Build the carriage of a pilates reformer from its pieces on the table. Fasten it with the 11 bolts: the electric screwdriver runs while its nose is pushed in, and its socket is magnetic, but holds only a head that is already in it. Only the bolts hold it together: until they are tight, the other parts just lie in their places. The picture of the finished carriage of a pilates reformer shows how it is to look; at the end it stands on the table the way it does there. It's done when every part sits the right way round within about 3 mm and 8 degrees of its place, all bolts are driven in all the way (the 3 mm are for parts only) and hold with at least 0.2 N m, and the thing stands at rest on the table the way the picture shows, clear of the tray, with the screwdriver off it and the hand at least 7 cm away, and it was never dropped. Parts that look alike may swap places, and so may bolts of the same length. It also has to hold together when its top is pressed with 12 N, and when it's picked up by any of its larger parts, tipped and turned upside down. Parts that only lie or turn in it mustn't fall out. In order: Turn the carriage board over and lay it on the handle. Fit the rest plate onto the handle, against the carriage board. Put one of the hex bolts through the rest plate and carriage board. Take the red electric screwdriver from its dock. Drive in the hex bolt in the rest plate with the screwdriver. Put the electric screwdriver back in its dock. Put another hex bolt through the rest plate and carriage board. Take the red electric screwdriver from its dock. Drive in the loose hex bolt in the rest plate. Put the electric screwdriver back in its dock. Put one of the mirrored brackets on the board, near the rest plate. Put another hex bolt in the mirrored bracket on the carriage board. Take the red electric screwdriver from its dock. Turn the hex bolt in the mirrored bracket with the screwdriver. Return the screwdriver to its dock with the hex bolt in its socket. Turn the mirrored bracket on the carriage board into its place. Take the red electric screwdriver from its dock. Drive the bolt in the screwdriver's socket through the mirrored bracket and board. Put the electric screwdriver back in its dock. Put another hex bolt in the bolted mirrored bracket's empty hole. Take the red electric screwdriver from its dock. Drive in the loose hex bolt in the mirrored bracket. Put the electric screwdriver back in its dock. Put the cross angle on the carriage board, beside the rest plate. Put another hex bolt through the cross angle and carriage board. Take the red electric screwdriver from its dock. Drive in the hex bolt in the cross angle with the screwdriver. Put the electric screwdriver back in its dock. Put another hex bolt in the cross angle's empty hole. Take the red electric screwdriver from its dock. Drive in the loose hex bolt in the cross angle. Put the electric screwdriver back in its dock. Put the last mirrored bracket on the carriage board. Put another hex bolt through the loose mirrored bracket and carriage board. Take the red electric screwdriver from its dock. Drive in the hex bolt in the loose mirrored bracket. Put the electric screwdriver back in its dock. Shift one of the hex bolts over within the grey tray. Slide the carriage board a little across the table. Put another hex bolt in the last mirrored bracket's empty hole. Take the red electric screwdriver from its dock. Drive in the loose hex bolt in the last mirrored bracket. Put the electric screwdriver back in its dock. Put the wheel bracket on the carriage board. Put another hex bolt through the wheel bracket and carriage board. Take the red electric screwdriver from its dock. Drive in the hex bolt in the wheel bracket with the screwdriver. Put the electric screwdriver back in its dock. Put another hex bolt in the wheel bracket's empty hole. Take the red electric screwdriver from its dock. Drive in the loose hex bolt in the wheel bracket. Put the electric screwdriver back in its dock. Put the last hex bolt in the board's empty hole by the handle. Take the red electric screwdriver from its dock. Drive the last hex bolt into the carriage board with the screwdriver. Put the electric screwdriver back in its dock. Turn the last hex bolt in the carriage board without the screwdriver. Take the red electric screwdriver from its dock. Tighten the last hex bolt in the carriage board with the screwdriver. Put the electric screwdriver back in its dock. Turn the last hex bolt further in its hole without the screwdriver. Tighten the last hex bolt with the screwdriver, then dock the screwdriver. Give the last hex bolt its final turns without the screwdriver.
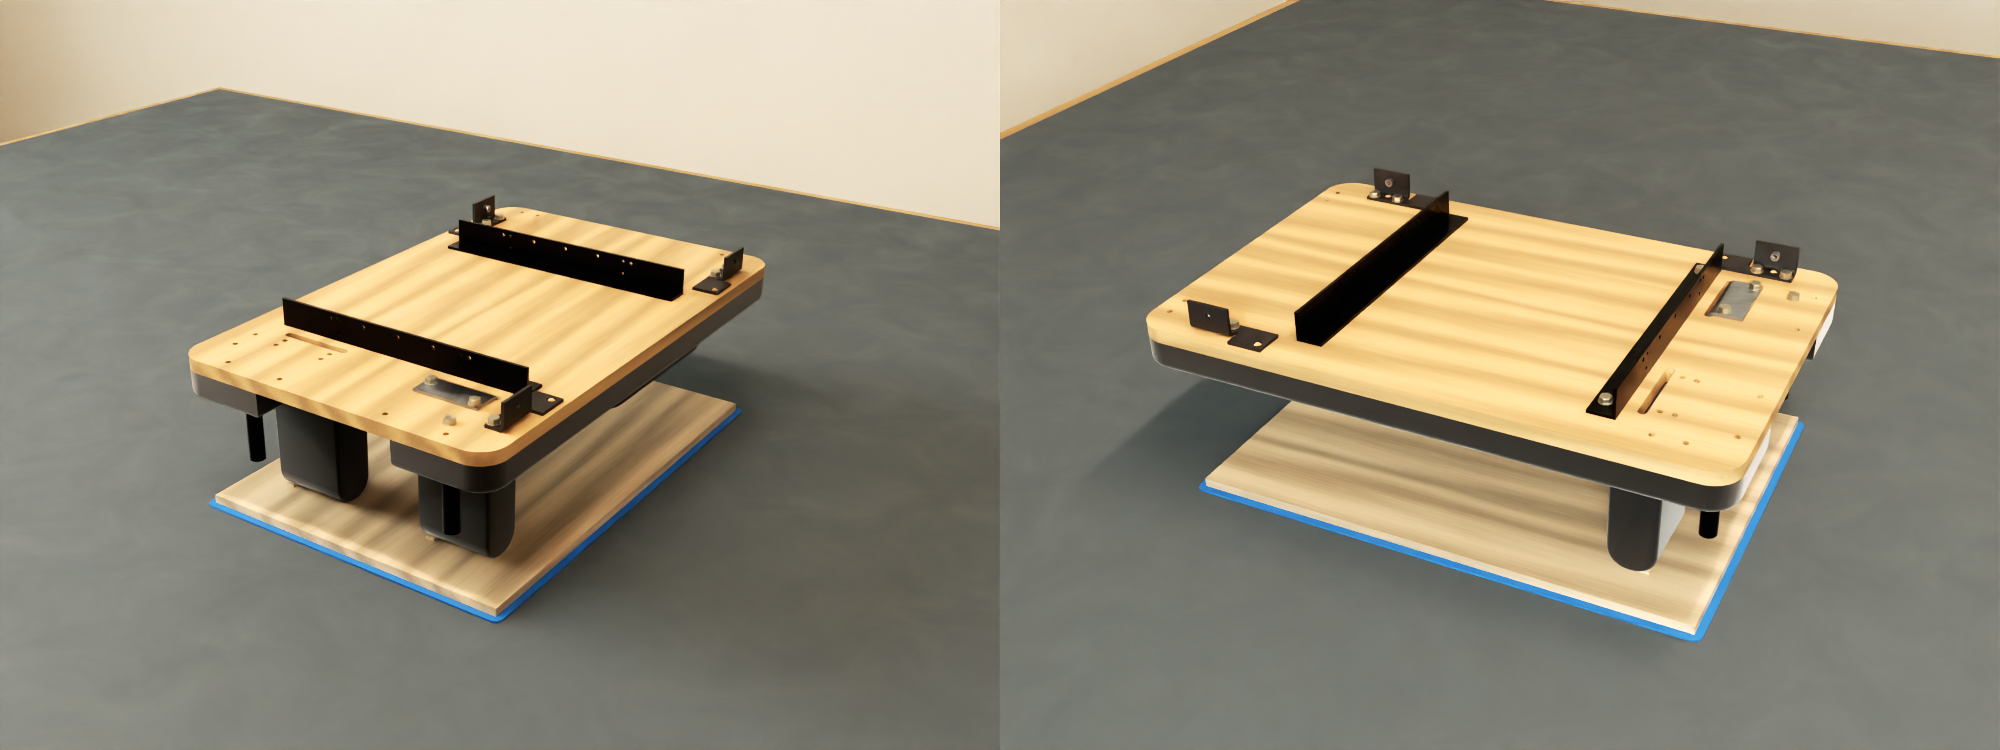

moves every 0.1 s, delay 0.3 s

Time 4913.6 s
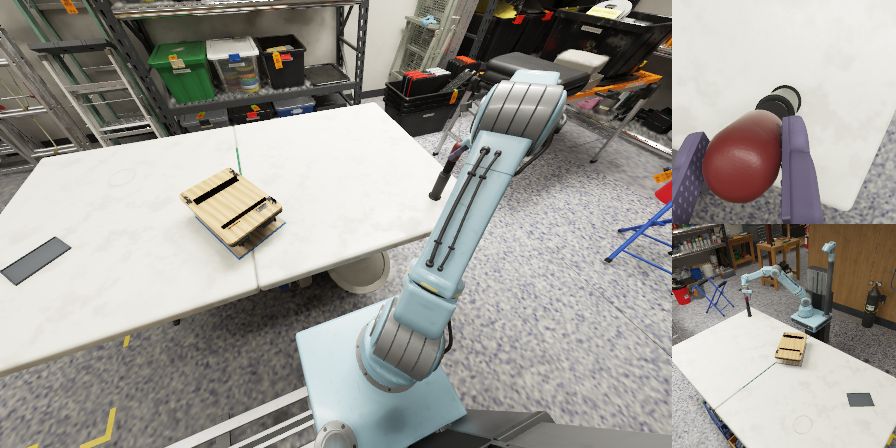C552 R602606411464588532565499576050e570541333

R501500502
R502499502
R503497502
R502492502
R500488502
